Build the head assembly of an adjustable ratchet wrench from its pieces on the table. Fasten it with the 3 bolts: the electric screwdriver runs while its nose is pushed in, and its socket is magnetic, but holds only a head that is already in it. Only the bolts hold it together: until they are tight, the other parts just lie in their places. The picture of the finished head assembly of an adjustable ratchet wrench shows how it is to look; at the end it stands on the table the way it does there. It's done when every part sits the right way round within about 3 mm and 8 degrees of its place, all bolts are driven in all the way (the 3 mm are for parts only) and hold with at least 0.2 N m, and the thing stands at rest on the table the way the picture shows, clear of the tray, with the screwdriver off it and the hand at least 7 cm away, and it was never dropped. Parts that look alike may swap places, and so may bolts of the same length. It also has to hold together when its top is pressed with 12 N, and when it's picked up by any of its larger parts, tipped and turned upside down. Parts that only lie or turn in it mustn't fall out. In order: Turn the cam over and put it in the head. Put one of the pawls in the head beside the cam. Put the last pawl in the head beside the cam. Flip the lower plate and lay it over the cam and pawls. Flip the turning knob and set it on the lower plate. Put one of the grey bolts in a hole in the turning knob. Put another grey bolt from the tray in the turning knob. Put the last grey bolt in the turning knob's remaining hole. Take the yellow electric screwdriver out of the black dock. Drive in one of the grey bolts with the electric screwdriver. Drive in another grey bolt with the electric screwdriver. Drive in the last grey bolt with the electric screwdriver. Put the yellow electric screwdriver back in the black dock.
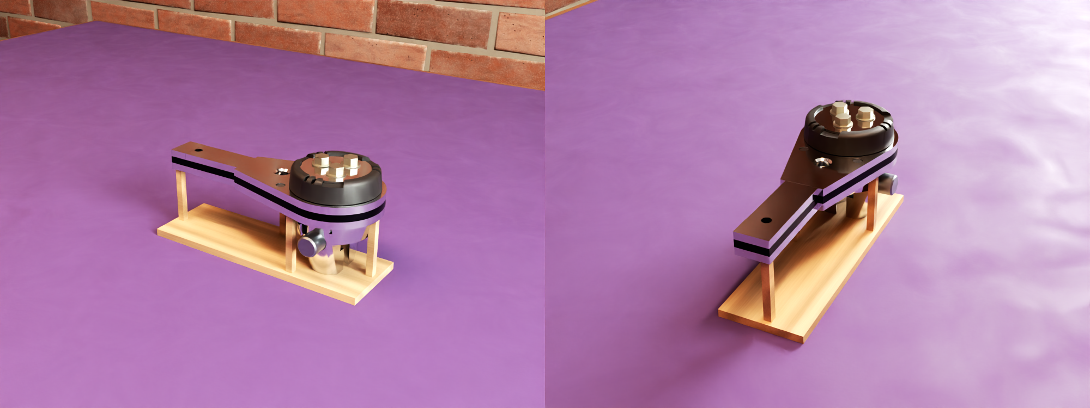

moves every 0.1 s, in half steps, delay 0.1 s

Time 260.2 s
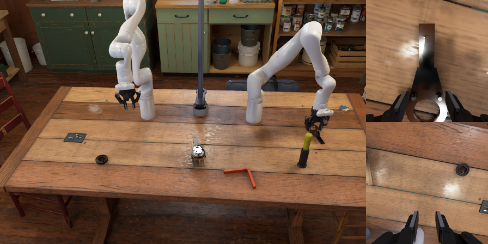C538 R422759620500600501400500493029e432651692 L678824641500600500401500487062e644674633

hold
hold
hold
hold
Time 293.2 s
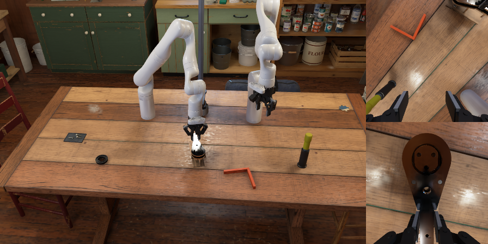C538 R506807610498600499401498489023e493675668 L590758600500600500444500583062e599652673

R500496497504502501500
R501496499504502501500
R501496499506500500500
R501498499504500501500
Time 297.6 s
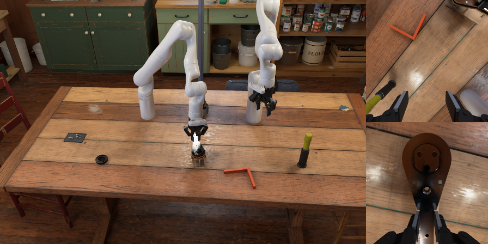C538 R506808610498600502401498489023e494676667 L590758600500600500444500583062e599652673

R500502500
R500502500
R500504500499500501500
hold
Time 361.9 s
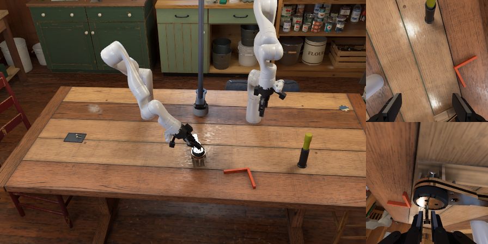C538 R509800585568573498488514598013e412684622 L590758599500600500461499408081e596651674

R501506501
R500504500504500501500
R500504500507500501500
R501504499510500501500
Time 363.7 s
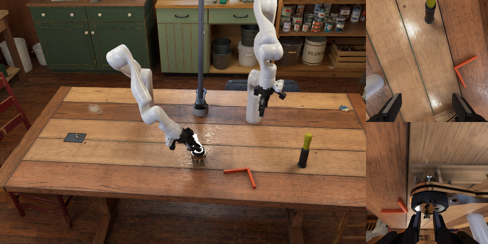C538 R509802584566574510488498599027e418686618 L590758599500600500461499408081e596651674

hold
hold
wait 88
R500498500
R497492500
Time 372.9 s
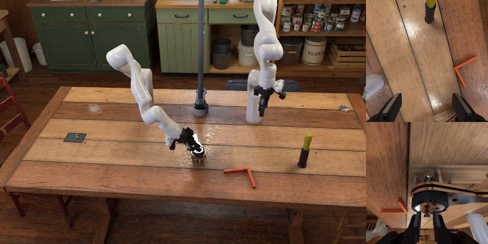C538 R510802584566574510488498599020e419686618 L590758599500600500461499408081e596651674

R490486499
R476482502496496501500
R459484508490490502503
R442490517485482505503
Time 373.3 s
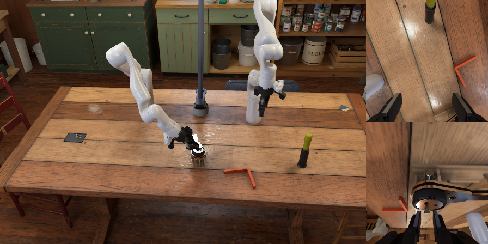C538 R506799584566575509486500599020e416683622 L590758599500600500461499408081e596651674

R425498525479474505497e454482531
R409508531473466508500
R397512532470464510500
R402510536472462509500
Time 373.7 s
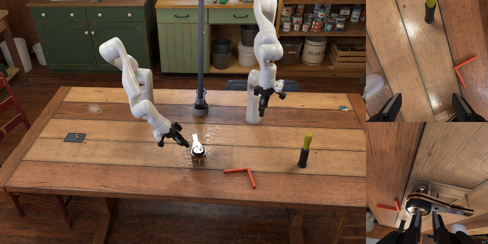C538 R486799591559580508462518591018e406679630 L590758599499600500461499408081e596651674

R403510534473462508500e447486543
R402510536475462509500
R402508536475462509500
R402510536476462510503
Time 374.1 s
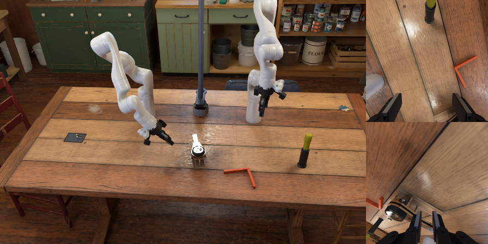C538 R468801598553585508440531574018e395676640 L590758599499600500461499408081e596651674

R403512537478462509503e456492546
R404512536479460510503
R404514536479460510494
R406512534479460510500
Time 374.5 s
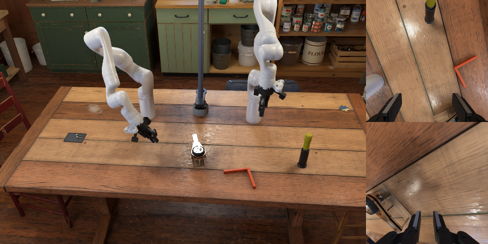C538 R447804606545589507420537547016e386674650 L590758599499600500461499408081e596651674

R402510533479458510500e458498549
R397510534480456512500
R395512534483456512500
R400512534483456512500
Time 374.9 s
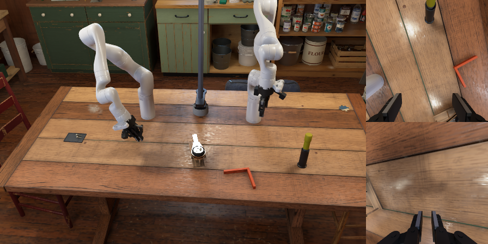C538 R425806613537593505408536514015e378674661 L590758599499600500461499408081e596651674

R402512533485458510503
R403512534485458510500
R403510534486458512497e467508552
R407508536489456512500
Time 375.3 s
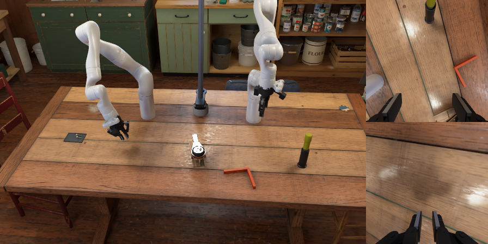C538 R403809621528596504406528479018e370675672 L590758599499600500461499408081e596651674

R407508533489456512500
R404510533489456512500
R404512533489458512500
R404512533492458511500
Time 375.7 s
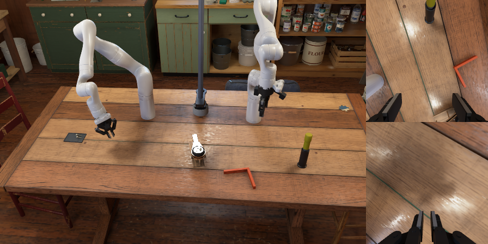C538 R382811628519598503417518448012e364678683 L590758599499600500461499408081e596651674

R403512534492456511500
R400512534492456511503e470524551
R400512534493456513500e464532554
R402512533496456513500
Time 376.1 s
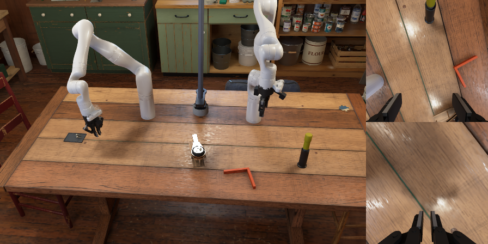C538 R361813635511599501437508422012e357683694 L590758599499600500461499408081e596651674

R406514531496458513497
R417516528497462511500e475530537
R430518524499466510500
R447516515499476507500
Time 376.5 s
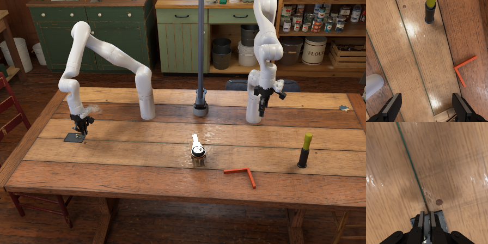C538 R342816642503600500463501407009e352690703 L590758599499600500461499408081e596651674

R465516511499486504500
R483512506500494503500
R496508501
R501504499
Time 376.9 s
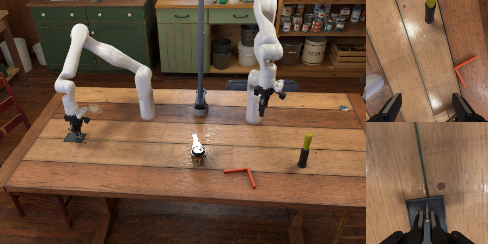C538 R335819644500600500473500404009e350692704 L590758599500600500461499408081e596651674

R501504499
hold
hold
hold
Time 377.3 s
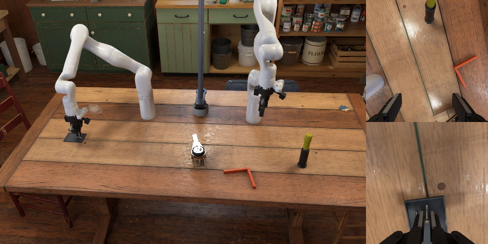C538 R335820644500600500472500404009e350692704 L590758599500600500461499408081e596651674

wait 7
R500504500500498500500
R500508500
R500512500
R500510500
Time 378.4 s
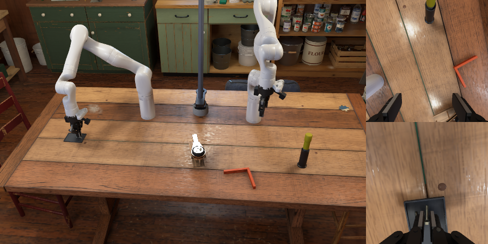C538 R335821643500600500473500404009e349693704 L590758599500600500461499408081e596651674

R500510500
R500508500
R500506500
R499504499
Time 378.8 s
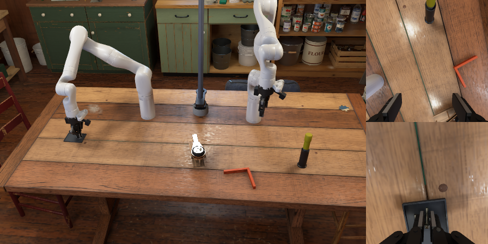C538 R335823644500600500473500404009e348694703 L590758599500600500461499408081e596651674

R499502496
R498500493
R497500492
R498500490
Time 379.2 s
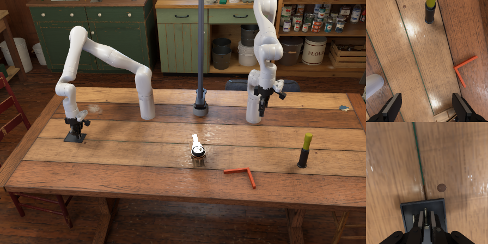C538 R334823642500600500473500404009e348694702 L590758599500600500461499408081e596651674

R498500490
R498500493
R499498496
hold
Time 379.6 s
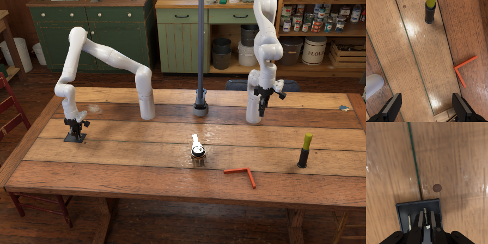C538 R334823641500600500473500404009e348695701 L590758599500600500461499408081e596651674

R501492499
R500488500
R500486500
R500490503
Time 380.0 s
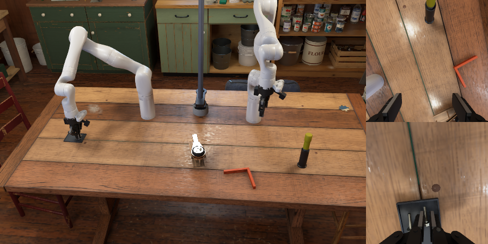C538 R334821641500600500473500404009e348694701 L590758599500600500461499408081e596651674

R500492500
R500494500
hold
hold
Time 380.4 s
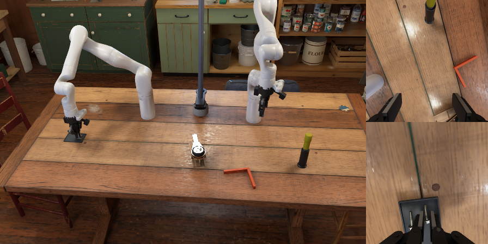C538 R334820641500600500473500404009e349693702 L590758599500600500461499408081e596651674

hold
R500500500
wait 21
R499498501499498499504
R496496501499496496500
R492494503498494490504
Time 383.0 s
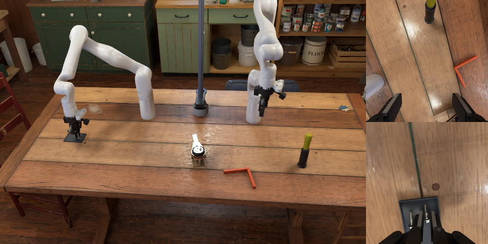C538 R334819641501600499475500403013e349693703 L590758599500600500461499408081e596651674

R490494502497490483500
R485496505495488479505
R487500504495486476500
R490502504497488483500
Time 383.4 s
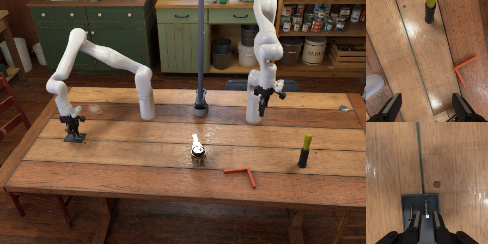C538 R331818641515599497483500401020e343702708 L590758599500600500461499408081e596651674

R494504503498494490500
R499504499
R499504499500500497500
hold
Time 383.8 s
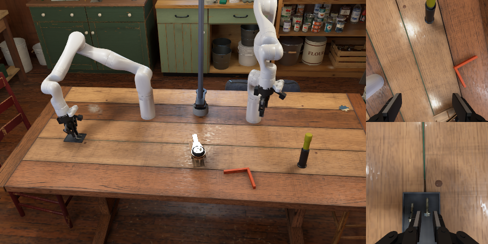C538 R330819642520598497486500401020e341706709 L590758599500600500461499408081e596651674

hold
hold
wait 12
R500504500
R500508500
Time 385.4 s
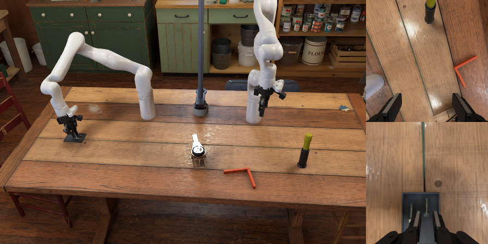C538 R330819642520598497486500401020e341706709 L590758599500600500461499408081e596651674

R501512501
R500512500
R499512501
R500512500
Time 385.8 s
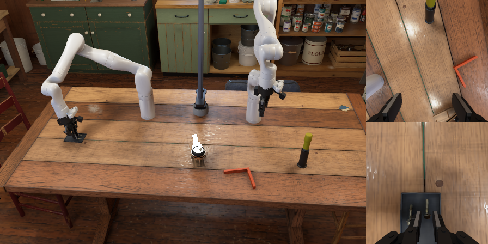C538 R330822642520598497486500401020e340708708 L590758599500600500461499408081e596651674

R500510500
R500508500
R500504500
hold
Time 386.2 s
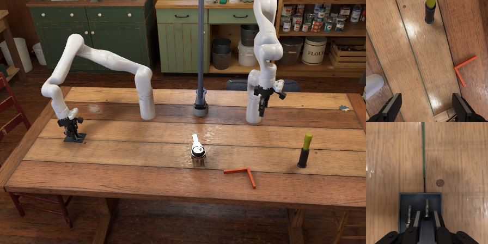C538 R330824642520598497486500401020e340708708 L590758599500600500461499408081e596651674

R500502500
hold
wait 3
R500500500500500500488
hold
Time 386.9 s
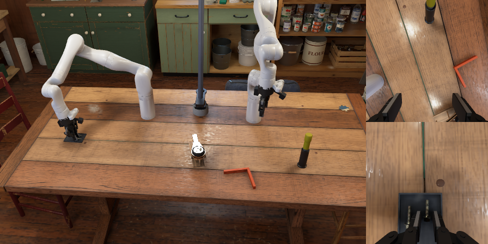C538 R330824642520598497486500401020e340709708 L590758599500600500461499408081e596651674

hold
hold
hold
hold
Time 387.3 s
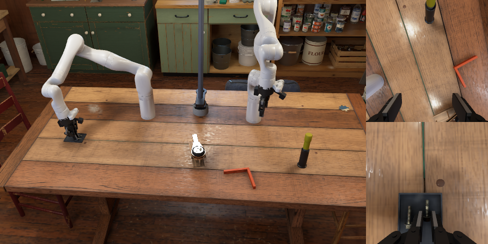C538 R330824642520598497486500401013e340709708 L590758599500600500461499408081e596651674

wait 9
R500498500
R500494500
R500488500e501496504
R508480497501504499500
R521472493503510497500
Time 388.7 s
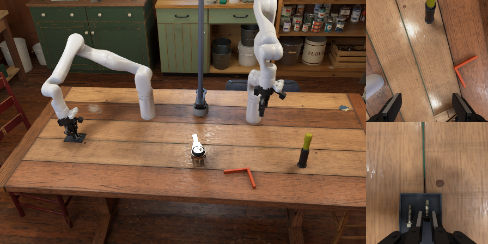C538 R331822642521598497484500401013e340707709 L590758599500600500461499408081e596651674

R542468485504518493500
R559470482507528490500
R577474477510536484500
R591478474511540483500e512476479
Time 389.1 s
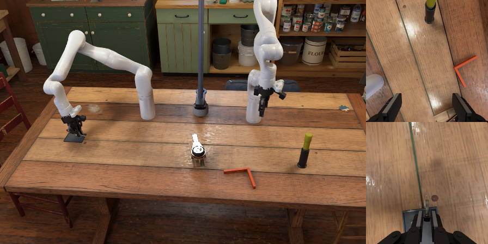C538 R343815638527596497466507406013e344701705 L590758599500600500461499408081e596651674

R599480473512542481500
R599480473514544483500
R593480473514542483500
R589482474514538483500
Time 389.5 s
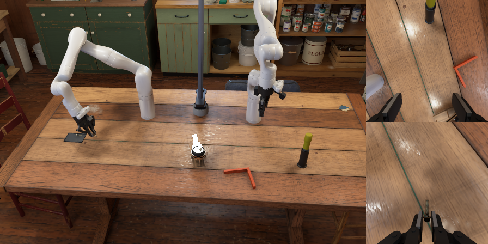C538 R365811632537593497440522423013e348694699 L590758599500600500461499408081e596651674

R590482473515538481500
R596480470518540481500
R596480470521540481500e511486466
R594482471521540481500
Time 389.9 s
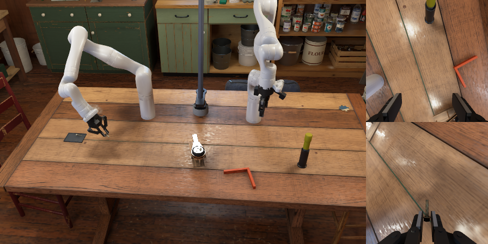C538 R387806626549587497423542451013e351690692 L590758599500600500461499408081e596651674

R596484470522540480500
R598486470524540481500
R598486470524538481500
R598486470524536481500
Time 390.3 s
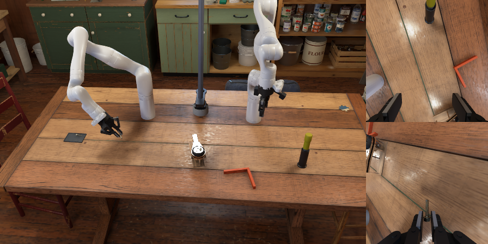C538 R409803619560580496421558484013e354688682 L590758599500600500461499408081e596651674

R596488470527536481500
R594488471527536481500
R594486471529534481500
R596486470529534481500
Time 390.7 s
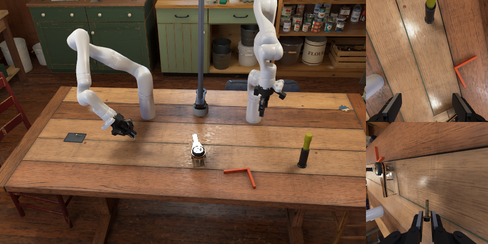C538 R427800614568573496428568513013e358687671 L590758599500600500461499408081e596651674

R597486471531534480500
R596486473531532480500e506514450
R599486473532530481500
R599486473532530481500
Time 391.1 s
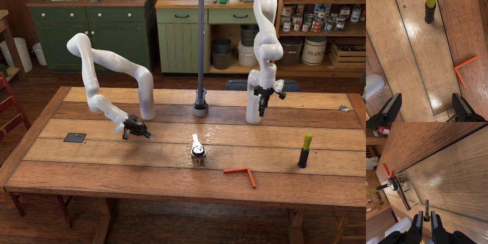C538 R451797607577563496447568550013e361689659 L590758599500600500461499408081e596651674

R600488471535528481500
R600490468535528481500
R596492470535526481500e507538438
R590492473532524481500
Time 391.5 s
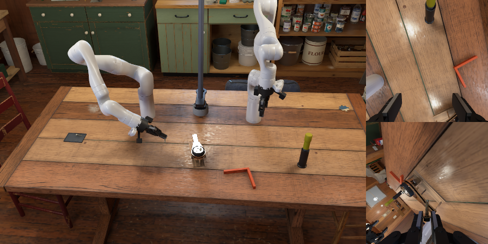C538 R470795601583555496465559573013e365694644 L590758599500600500461499408081e596651674

R590492473534524482500
R596492473536522482500
R598492470538522481500
R596492467538522481500
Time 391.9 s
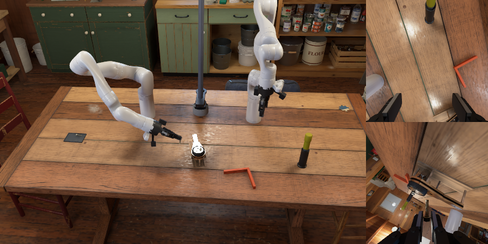C538 R492793594590543495487536593013e369703630 L590758599500600500461499408081e596651674

R586498472535518481500
R573502476529514484500
R553508482520510488500
R534510488513508493500
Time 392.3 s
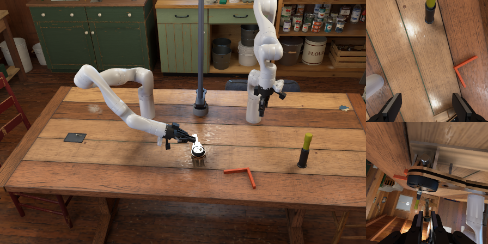C538 R506794590593536495498518598013e374715618 L590758599500600500461499408081e596651674

R514510491
R503506497
R497506497
R499504499500500500500
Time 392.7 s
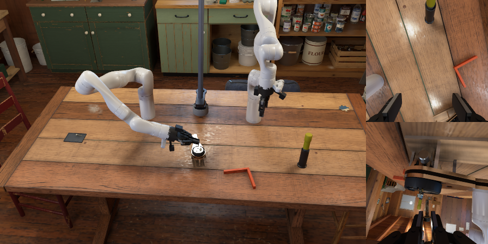C538 R507795589594535494500516599013e374719616 L590758599500600500461499408081e596651674

hold
hold
hold
hold
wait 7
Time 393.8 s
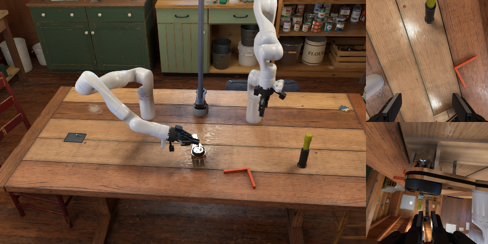C538 R507795589594535494500516599013e374719616 L590758599500600500461499408081e596651674

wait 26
R497502500
R497506500
R497508500
R500510500
R500510500
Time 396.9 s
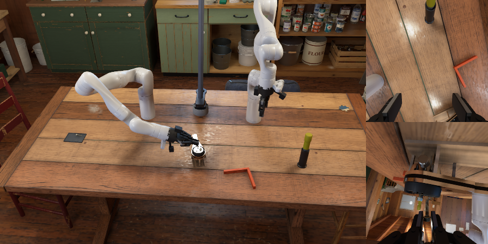C538 R507797589594535494500516599013e373721616 L590758599500600500461499408081e596651674

R499508501
R500506503
R500504500499500501500
R500504500
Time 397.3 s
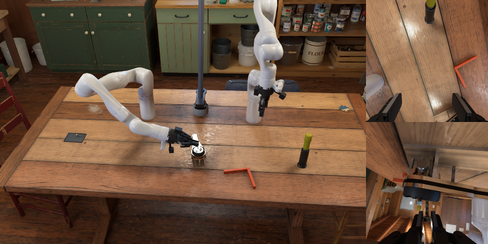C538 R507799589594535494500516599013e373722616 L590758599500600500461499408081e596651674

hold
R499504501
hold
R499504501
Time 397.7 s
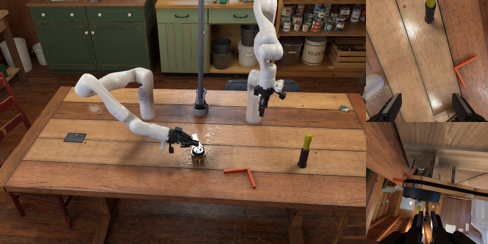C538 R507799590593535494500516599013e373723616 L590758599500600500461499408081e596651674

hold
R499504501
R499506501
R499506501503500500500
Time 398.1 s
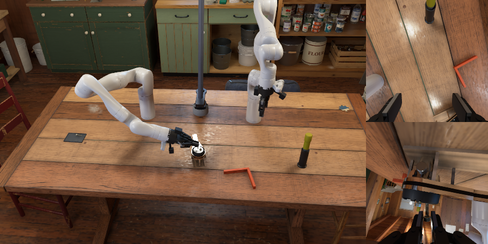C538 R507800590594535494500517599013e372724615 L590758599500600500461499408081e596651674

R499506501507500501500
R499506499510500501500
R499506499510500501500
R499508499511500503500
